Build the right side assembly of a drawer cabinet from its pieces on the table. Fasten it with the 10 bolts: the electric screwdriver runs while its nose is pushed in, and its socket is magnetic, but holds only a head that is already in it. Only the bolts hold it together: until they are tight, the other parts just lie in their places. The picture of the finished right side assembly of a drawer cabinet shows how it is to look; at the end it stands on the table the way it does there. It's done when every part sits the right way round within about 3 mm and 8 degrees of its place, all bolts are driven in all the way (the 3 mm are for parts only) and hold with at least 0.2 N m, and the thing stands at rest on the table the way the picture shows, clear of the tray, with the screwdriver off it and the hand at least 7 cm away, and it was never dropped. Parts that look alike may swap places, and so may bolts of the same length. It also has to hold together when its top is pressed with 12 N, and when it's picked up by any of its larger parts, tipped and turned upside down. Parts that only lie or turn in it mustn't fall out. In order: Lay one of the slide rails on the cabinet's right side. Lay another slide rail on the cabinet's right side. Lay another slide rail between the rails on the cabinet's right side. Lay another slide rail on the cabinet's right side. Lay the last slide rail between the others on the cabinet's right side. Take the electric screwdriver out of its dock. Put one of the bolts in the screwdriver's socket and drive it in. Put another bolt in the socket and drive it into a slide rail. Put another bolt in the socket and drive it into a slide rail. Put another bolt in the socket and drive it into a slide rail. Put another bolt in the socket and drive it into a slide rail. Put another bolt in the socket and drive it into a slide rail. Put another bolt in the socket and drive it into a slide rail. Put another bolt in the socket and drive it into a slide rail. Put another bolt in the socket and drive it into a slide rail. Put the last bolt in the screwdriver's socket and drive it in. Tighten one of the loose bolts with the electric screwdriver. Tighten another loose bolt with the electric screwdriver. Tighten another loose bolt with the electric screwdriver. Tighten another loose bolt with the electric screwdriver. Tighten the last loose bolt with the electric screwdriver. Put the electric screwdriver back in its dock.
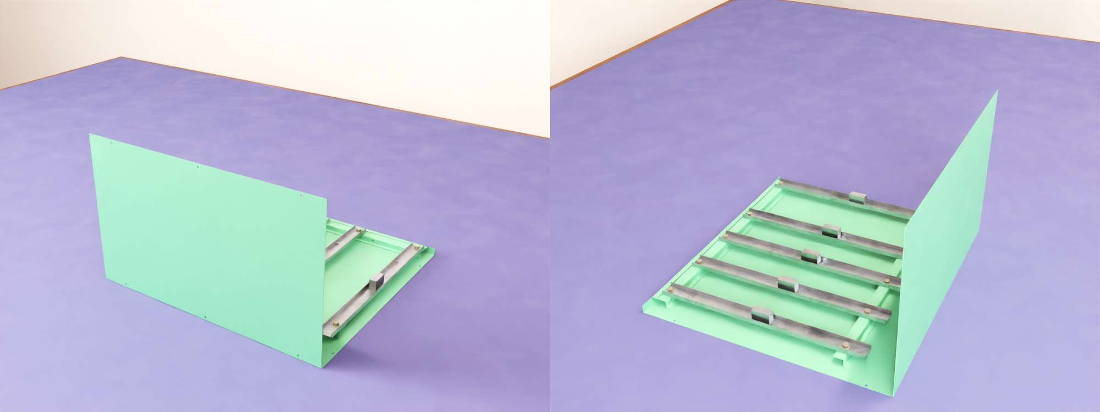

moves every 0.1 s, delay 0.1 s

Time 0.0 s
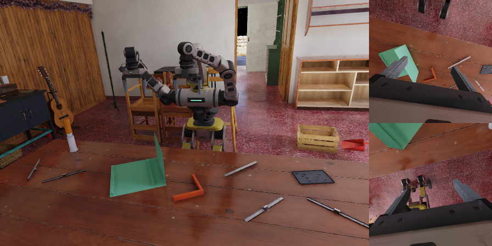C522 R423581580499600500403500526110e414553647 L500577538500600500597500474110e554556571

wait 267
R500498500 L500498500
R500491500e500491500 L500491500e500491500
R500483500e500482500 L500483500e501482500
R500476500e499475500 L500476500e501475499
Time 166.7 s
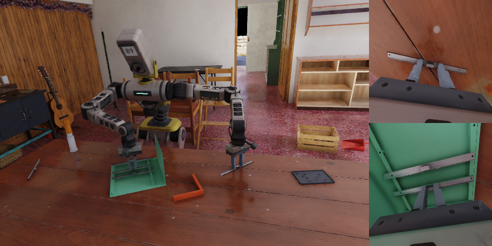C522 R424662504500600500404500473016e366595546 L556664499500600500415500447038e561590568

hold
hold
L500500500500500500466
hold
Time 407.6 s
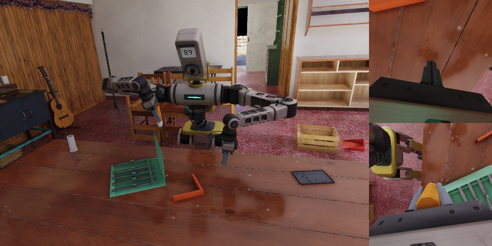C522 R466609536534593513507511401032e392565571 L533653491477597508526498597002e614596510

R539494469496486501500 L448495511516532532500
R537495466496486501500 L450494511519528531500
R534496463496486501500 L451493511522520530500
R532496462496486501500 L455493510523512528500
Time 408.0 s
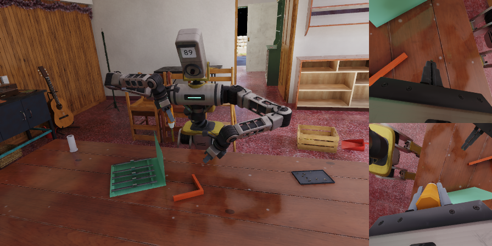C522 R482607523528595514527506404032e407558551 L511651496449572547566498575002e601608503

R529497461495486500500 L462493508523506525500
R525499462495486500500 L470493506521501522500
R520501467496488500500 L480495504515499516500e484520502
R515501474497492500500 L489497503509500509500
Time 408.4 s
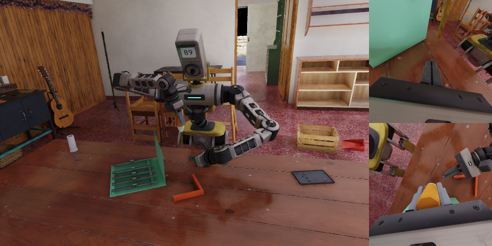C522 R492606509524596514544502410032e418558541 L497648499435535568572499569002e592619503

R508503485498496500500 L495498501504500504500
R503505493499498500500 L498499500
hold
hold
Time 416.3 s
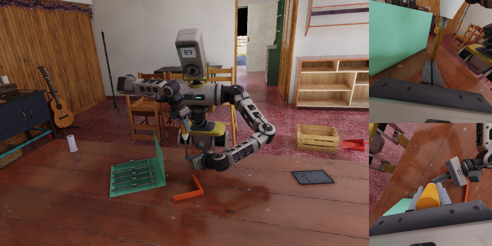C522 R496612501523596513552499415032e423561535 L494647500433525570572500569002e589622503

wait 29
R500501500
R500504500
R501506499
R500506500
R500505500
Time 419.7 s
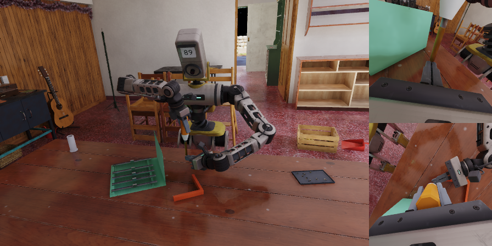C522 R496613501523596513552499414032e424562535 L494648500433525570572499570002e589622503

R500504500
hold
hold
R500500500
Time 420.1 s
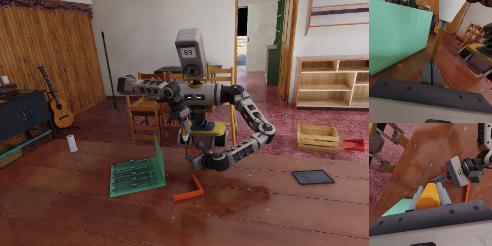C522 R496614501522597513552500415032e424562535 L494648500433525570572500569002e589622503

R501497500
R501496500
hold
R500498500
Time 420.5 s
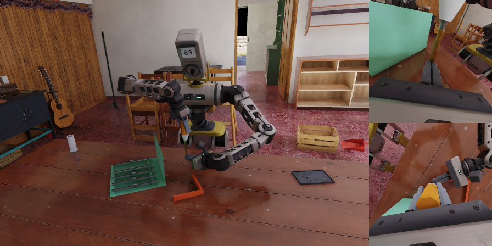C522 R496613501522597513552500415032e424561535 L494647500433524570572500569002e589622503

hold
hold
hold
hold
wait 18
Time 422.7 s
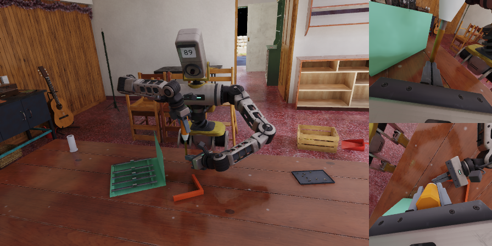C522 R496613501522597513552500415032e424561535 L494647500433524570572500569002e589622503

hold
hold
hold
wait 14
L500500500500500500515
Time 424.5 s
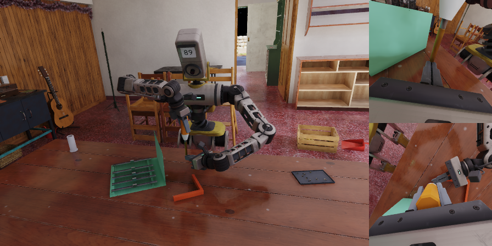C522 R496612501523597513552500414032e424561535 L494647500433524570572500569002e589622503

L500501500500500500512
hold
hold
hold
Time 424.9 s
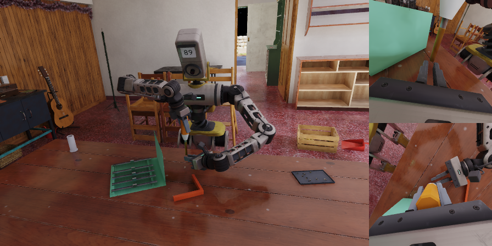C522 R496612501523597513552500415032e424561535 L494647500433524570572500569014e589622503

R500496500 L502499498
R500491500 L505498495
R499481500 L508497494499500499500
R498470501500501500500 L511499495498501498500
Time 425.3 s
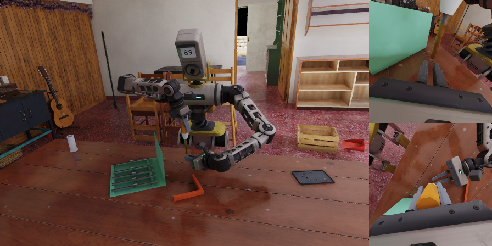C522 R496609501523597513552499414032e424560536 L496647498433525570572500569014e590621503

R494461503500502500500 L520501495495502496500
R489457506500503500500 L531502493493503493494
R482457509500504500500 L541502492491503491500
R476460513500504500500 L548503491490504491500
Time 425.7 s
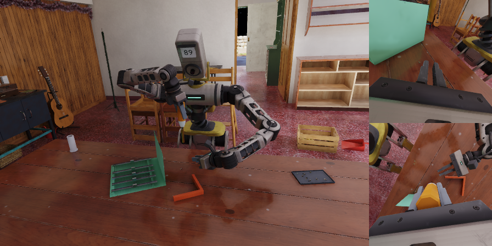C522 R491591503523597512548499412032e423553541 L508647495438538569574500567005e597616504

R469466516500504500500 L552504490489504491500
R464473518500504500500 L553503489489504491500
R460483520500504500500 L553503489489504491500e524480510
R458491521500504500500 L554504489489504491500
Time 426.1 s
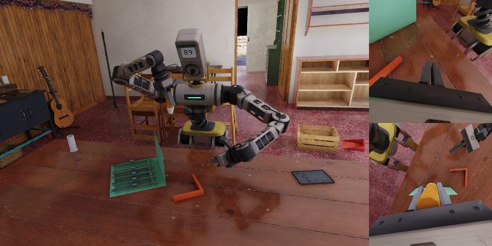C522 R476580511524597510542499409032e412551551 L531649490448556564578500563005e608609508

R458500522501504500500 L554504489489504491500
R459509521501504500500 L554504489490504491500
R461518519500504501500 L553503488489504491500
R464525518500504501500 L553504488489504491500
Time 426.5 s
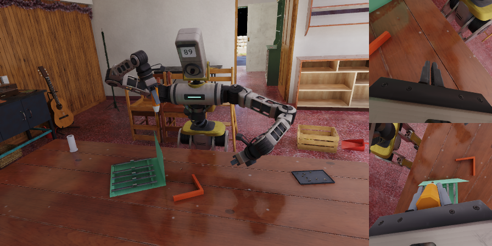C522 R458583520525596509536499407032e399557564 L554651485460572556581500558005e617603514

R468531516501504500500 L553504488489504492500
R473536514501505500500 L554504487488504492500
R478540511500505500500 L553504487488504492500
R482542509500504500500 L552504488488504492500
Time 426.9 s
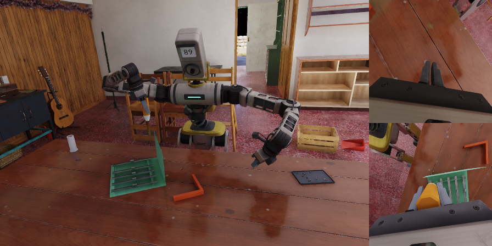C522 R446599526525596507530499405032e389568576 L577652480472585544584500554005e624599520

R487544506500504500500 L552505488488504492500
R491544504500504500500 L553505488488504493500
R494540503500503501500 L553505488488504493500
R497533502 L553504487488504493500
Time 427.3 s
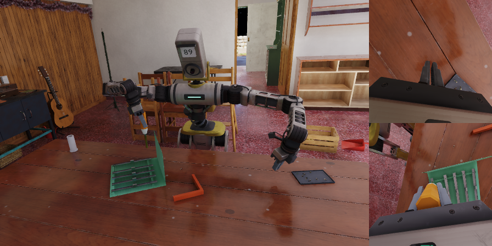C522 R442618528525597506525499403032e386577582 L600654475483594529587500549005e629596528

R499523501500501500500 L554505486487504493500
R500513500 L554506486487504493500
R500506500 L553506487488504493500
R499503500 L551507488488503494500
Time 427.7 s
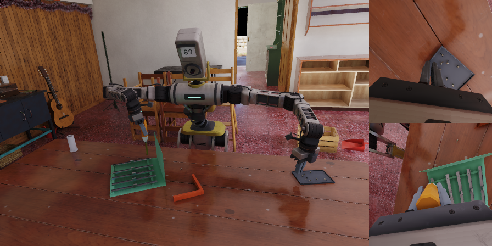C522 R442626528526597506524499403032e385580583 L623657469494599512590500543005e632594533

L544508489489503495500
L535510492492502496500
L522511495495501497500
L510510498
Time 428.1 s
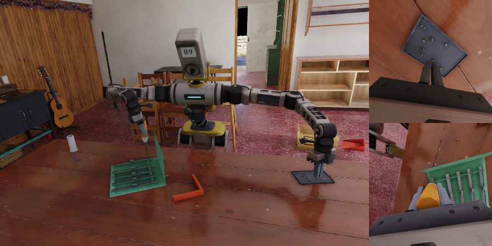C522 R441626528526597506524499403032e385580584 L638660465500600501591500541005e634594536

L502507500
L500504500
hold
hold
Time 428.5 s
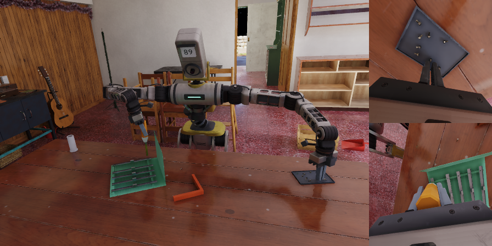C522 R441626528526597506524499403032e385580584 L639663465500600500591500541005e634594536

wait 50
R500500500
R500502500
R500502500
R500501500
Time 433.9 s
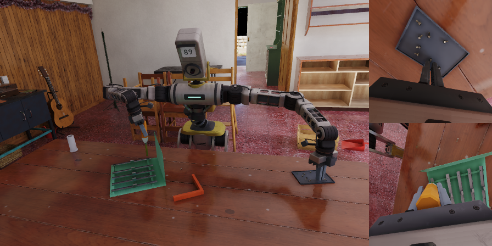C522 R441627528526597506524499403032e385580584 L639663465500600500591500541005e634594536

R500500500
hold
hold
hold
Re500504499
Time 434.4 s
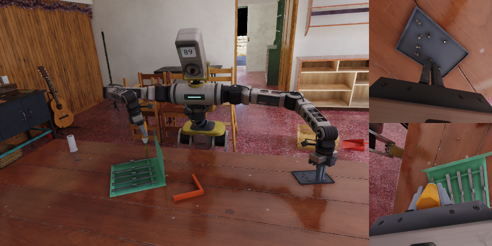C522 R441627528526597506524499403032e385580584 L639663465500600500591500541005e634594536

hold
hold
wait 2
R500500500
R500501500
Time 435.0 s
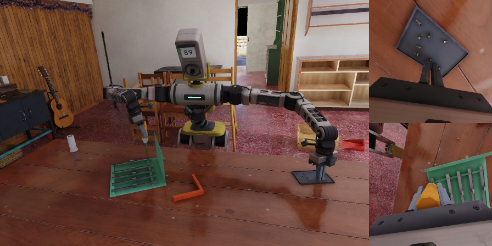C522 R441627528526597506524499403032e385581583 L639663465500600500591500541005e634595536

hold
R499501500
R499501500
R500501500
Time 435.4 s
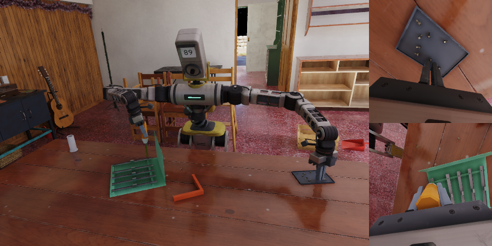C522 R441628528526597506524499403032e385582584 L639663465500600500591500541005e634595536

R500501500
hold
R500501501
hold
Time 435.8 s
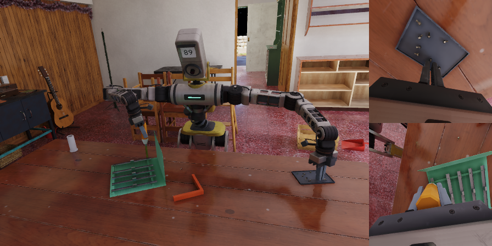C522 R441629528526597506524499403032e385582584 L639663465500600500591500541005e634595536

R500501500
hold
R500501500
R500501500
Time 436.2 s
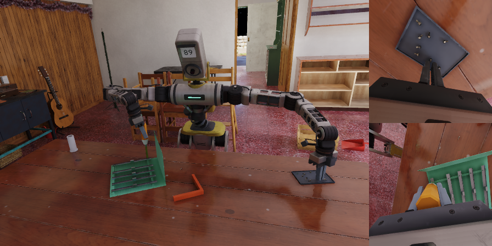C522 R441629528526597506524499403032e385582584 L639663465500600500591500541005e634595536

hold
R499500500
R499501500
R500501500
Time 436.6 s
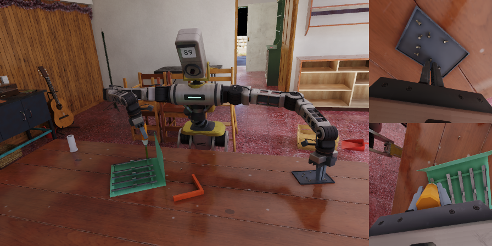C522 R441630528526597506524499403032e385583584 L639663465500600500591500541005e634595536

R500501500
hold
R500500500
R500501500
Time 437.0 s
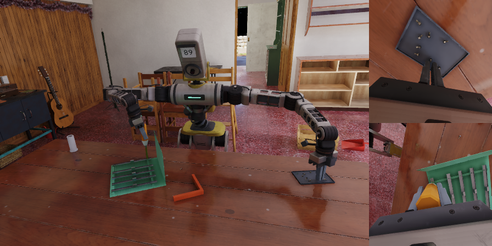C522 R441631528526597506524499403032e385583584 L639663465500600500591500541005e634595536

hold
R499501500
hold
R500500500
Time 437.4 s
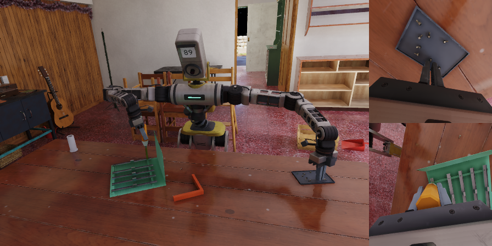C522 R441632528526597506524499403032e385583584 L639663465500600500591500541005e634595536

R500501500
hold
R500501501
hold
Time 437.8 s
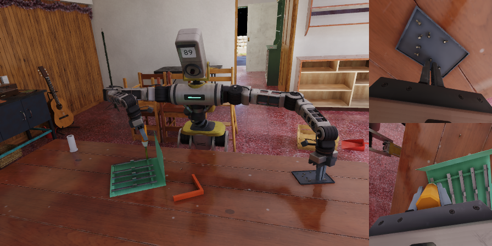C522 R441632528526597506524499403032e385583584 L639663465500600500591500541005e634595536

hold
R500500500
hold
Re500539493
hold
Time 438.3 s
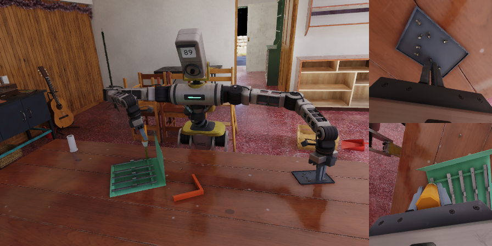C522 R441632528525597506524499403032e385583584 L639663465500600500591500541005e634595536

hold
R499500500
R500500500
hold
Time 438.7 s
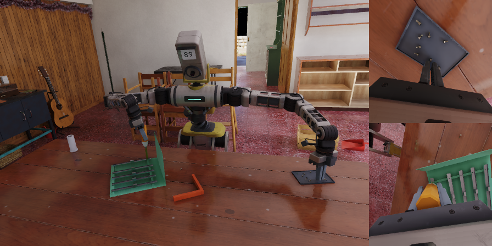C522 R441632529525597506524500403032e385593583 L639663465500600499591500541005e634597536

hold
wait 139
R500499500
R500495500 L500495500
R499489500 L499489501
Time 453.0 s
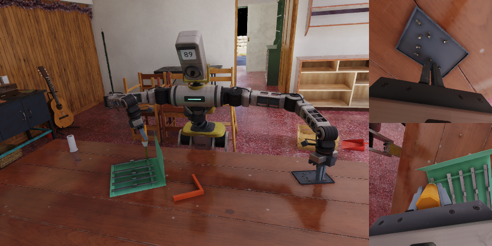C522 R441632529526597506524500403032e385593583 L639663465500600500591500541005e634597536

R493481498 L494480505500496500500
R486476496 L487473511500491500504
R480479494 L477472518500482500500
R477485493 L469477524500474501500
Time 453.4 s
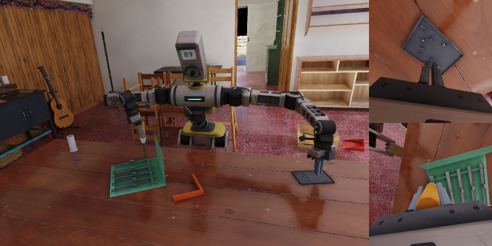C522 R438626528526597506524500403032e385591583 L636655467500600500589500546009e635594539

R481491495 L464481526500470501500
R488495497 L461484526501468501500
L459487525501467501500
L457489524500467500500
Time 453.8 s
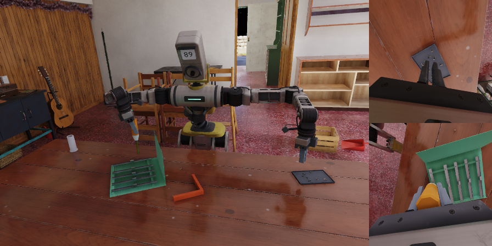C522 R430621526526596506524500403032e384591584 L620645479500600500557500582009e638590550

R500499500 L456491524500467500500
L456492522500467501500
L455494520501467501500
L454494519501467501500
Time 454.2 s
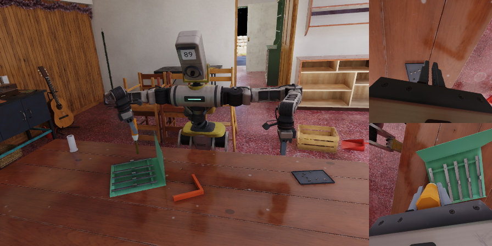C522 R430621526525597506524500403032e384591584 L601641489501600500512500599009e638589550

L453495518500467501500
L453496518500467501500
L453497516500467501500
L453498514500467500500
